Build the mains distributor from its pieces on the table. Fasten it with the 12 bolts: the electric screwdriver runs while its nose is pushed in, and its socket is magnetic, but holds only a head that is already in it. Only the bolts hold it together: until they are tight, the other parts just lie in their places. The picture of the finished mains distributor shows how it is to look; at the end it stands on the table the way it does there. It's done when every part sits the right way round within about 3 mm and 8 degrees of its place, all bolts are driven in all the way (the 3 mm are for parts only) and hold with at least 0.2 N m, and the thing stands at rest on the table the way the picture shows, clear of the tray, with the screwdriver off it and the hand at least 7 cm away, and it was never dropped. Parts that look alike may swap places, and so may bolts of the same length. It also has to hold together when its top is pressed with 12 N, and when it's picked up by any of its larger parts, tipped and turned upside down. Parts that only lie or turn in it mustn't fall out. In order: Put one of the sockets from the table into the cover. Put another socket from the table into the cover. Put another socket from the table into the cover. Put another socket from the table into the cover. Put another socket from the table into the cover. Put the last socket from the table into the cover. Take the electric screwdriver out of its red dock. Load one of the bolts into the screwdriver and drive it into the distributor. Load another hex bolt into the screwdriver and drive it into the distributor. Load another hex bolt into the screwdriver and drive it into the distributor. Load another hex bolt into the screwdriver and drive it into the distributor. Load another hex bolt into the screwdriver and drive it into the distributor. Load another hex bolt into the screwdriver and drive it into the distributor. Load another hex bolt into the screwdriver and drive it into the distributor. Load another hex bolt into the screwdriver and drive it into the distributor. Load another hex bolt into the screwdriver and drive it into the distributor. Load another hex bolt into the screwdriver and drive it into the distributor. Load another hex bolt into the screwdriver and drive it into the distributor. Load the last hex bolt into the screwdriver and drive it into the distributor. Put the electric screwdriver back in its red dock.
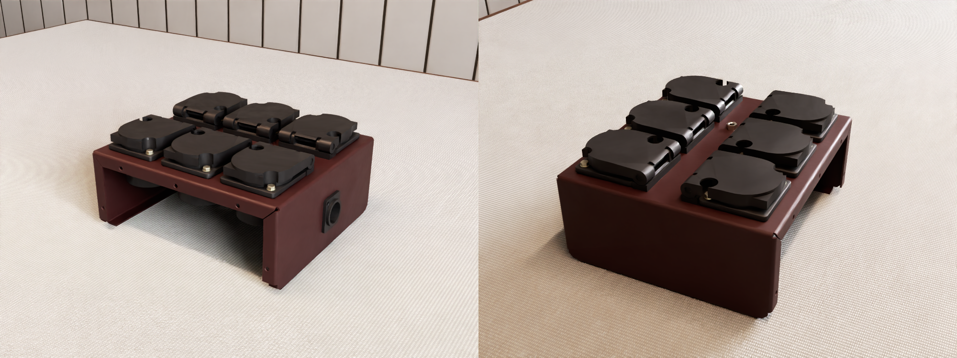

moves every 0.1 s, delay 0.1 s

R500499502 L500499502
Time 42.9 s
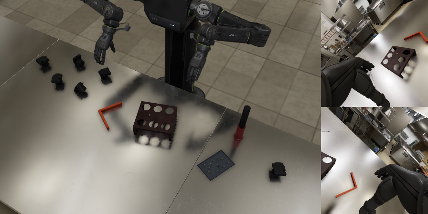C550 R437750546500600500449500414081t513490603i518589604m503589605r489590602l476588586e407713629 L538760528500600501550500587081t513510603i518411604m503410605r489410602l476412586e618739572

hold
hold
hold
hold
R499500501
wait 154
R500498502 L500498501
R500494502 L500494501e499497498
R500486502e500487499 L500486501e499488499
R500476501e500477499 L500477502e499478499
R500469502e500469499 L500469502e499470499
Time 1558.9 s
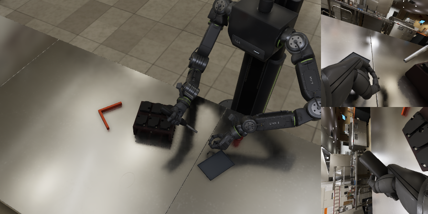C550 R514773465500470405425563480000t530553587i516530559m504529559r492525555l482525553e551791581 L557816470427556539533479592000t515467590i516456591m505463557r492465550l482466546e670769480

Rt499503498
Rt498503498
Ri502508489 Lt500498499
Rt499502499
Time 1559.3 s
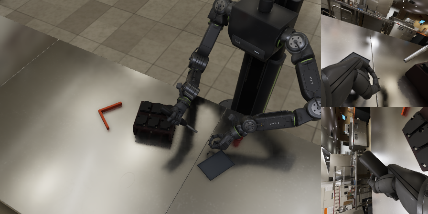C550 R514773465500470405425563480000t529554586i516530559m504529559r493525555l482525553e551791581 L557816470427556539533479592000t515467590i516456592m505463557r492465550l482466546e670769480

hold
Li500503498
hold
Ri501508489
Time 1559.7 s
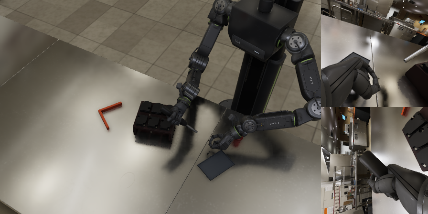C550 R514773465500470405425563480000t530553586i517530559m504529559r493525555l482525553e551791581 L557816470427556539533479592000t515467590i516456592m505463557r492465550l482466546e670769480

hold
Rm500509490
Rr499512489
hold
R500499501501501500500 L498497502
R499499501503502499500 L492491503500498500500
R499500501506504499500e497494496 L484485504501496499500
R498501501509507498500r498511488e494491495 L476479506502495499500
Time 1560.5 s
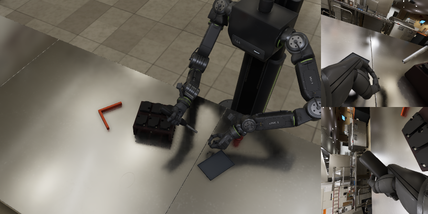C550 R513773465499471404425563482000t530553586i517530559m505529559r493526556l482525553e551790580 L556815470426556538532479592000t515467590i516456592m505463557r492465550l482466546e669769480

R497502501510508498500e492489494 L474476506502495499500
R497502501509507498500e492489494 L476479507
R498500501506505499500 L483483505
R500500501504503499500e495494497 L490490504
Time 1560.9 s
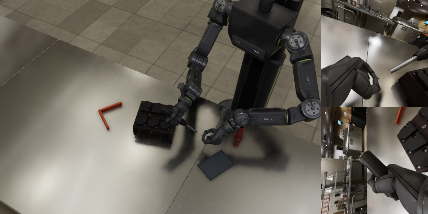C550 R512774465491481402425566494000t530553586i517530559m505529559r492526556l482525553e549788579 L547808472425556536527477593000t515467590i516456592m505463557r492465550l482466546e662769480

hold
Ri500508489
L500498501
R500498502 L500499501
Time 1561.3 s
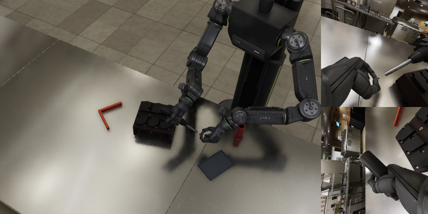C550 R512774465489483402425566497000t529553586i516530559m505529559r492526556l482525553e548787578 L546807472425556536527477593000t515467590i516456592m505463557r492465550l482466546e660769479

Ri501508489m500508489 L500499501t499498499
hold
hold
hold
hold
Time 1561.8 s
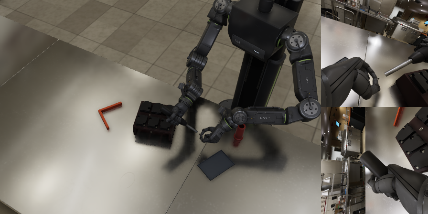C550 R512774465489483402425566497000t529553586i516530559m505529559r492525555l482525553e548787578 L545806472425556536527477593000t515467590i516456592m505463557r492465550l482466546e660769479

hold
Rm500509490
hold
hold
hold
hold
Rl500510485
hold
Rr499511488
hold
Ri502508489
hold
hold
Rl499510485
Rm499509490
Ri501508489
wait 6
Rm500509490
hold
hold
hold
hold
Ri500508489
hold
hold
hold
Ri501508489
hold
hold
hold
Rr499511487
hold
hold
hold
hold
hold
Rl499510486
Rm500509491
Ri502508489r498511488
hold
hold
hold
Rt499502499m500509490
Ri501508489
hold
hold
hold
Rr499512488l499510485
hold
hold
hold
hold
L499497502499500503500
L498496503499500505500
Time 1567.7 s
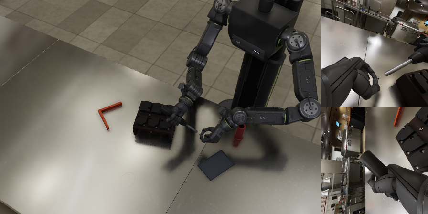C550 R512774465489483402425566497000t530553586i517530559m505529559r493525555l482525553e548787578 L546807472425556536527477593000t514467590i516456592m505463557r492465550l482466546e660769479

L496495503499500506500
L495494503499500506500
Ri500508489 L495495502
L496496502
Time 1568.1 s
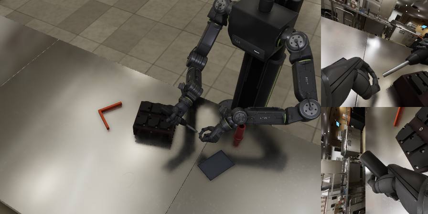C550 R512774465489483402425566497000t530553586i517530559m505529559r493525555l482525553e548787578 L544805472422552535528479594000t514467590i516456592m505463557r492465550l482466546e660771480

L498496502
hold
Ri501508489 L500497502
L500498502
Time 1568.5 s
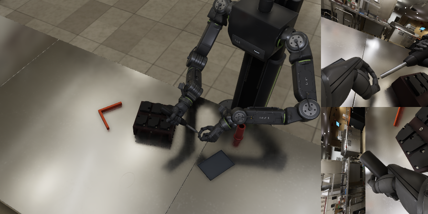C550 R512774465489483402425566497000t529553586i516530559m505529559r493525555l482525553e548787578 L543804473421551535529480594000t514467590i516456592m505463557r492465550l482466546e660771481

Rt499503499
Rt499502499
hold
Rm499508489
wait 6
Ri502508489m500509490
hold
Rl500510484
Rr498512489
hold
Ri501508489
hold
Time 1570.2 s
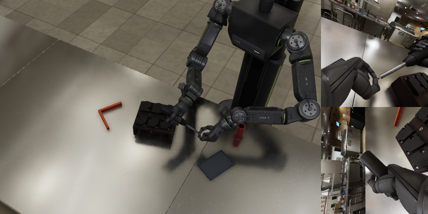C550 R512774465489483402425566497000t530553586i517530559m504529559r492526556l482525553e548787578 L543804473421551535529480594000t514467590i516456592m505463557r492465550l482466546e660771481

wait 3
Rr499511488l499510485 Lt500499500
hold
hold
Lt500498499
Rm500509490
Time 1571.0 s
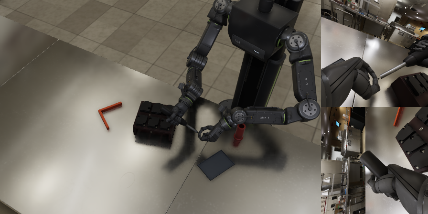C550 R512774465489483402425566497000t530553586i517530559m504529559r492526555l482525553e548787578 L543804473421551535529480594000t514467590i516456592m505463557r492465550l482466546e660771481

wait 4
Ri500508489
L499498502
hold
Ri501508489 L498497502
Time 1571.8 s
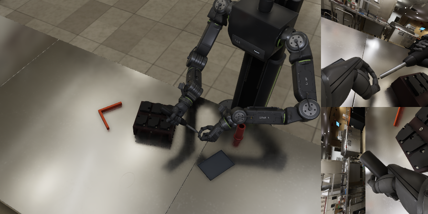C550 R512774465489483402425566497000t529553586i516530559m505529559r492526555l482525553e548787578 L543804473421551535529480594000t514467590i516456592m505463557r492465550l482466546e660771481

hold
L498498501
L498498501
hold
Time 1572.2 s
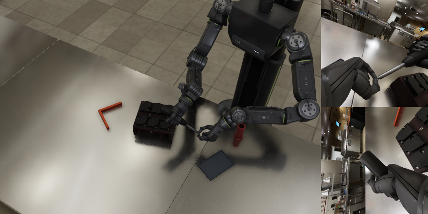C550 R512774465489483402425566497000t529553586i516530559m505529559r492526555l482525553e548787578 L542803473421551535529480594000t514467590i516456592m505463557r492465550l482466546e659771480

L499498501
hold
hold
hold
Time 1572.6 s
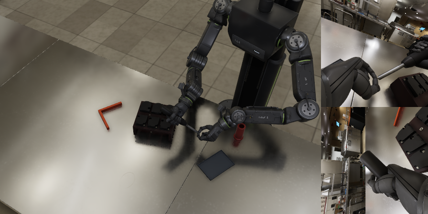C550 R512774465489483402425566497000t529553586i516530559m505529559r492526555l482525553e548787578 L542803473421551535529480594000t514467590i516456592m505463557r492465550l482466546e659771480

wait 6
Ri502508489
hold
Rr499511487
hold
Ri501508489
hold
hold
hold
hold
Rm500509491
hold
Rr498512488
hold
hold
hold
hold
hold
Ri500508489m499509490
hold
hold
Ri501508489
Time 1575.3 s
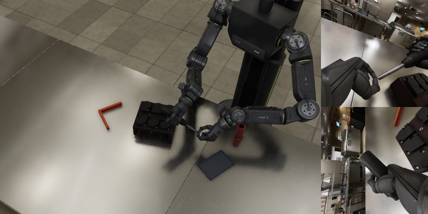C550 R512774465489483402425566497000t529553586i516530559m504529559r492525555l482525553e548787578 L542803473421551535529480594000t514467590i516456592m505463557r492465550l482466546e659771480

Rr499512488
hold
Lt501498499
hold
Rm500509490
hold
hold
hold
hold
hold
hold
hold
hold
Ri502508489
hold
Rm500508490
hold
hold
Ri501508489
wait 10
Ri500508489
hold
hold
Ri501508489
Rr498512489
hold
hold
hold
hold
hold
Rr499511488 L500499502
Lt500499500i500501500
Lt500501500i500499500
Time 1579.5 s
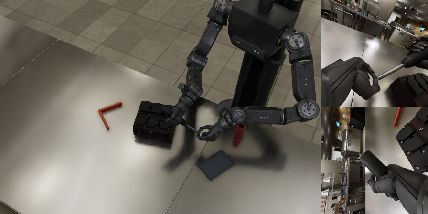C550 R512774465489483402425566497000t529553586i516530559m505529559r492526556l482525553e548787578 L542803473421551535529480594000t515467590i516456592m505463557r492465550l482466546e659771480

hold
Lt500502500i500498500
Lt500504500i499495500m500500501r500500501l500500501
Li499494500m500501503r500500502l500501502
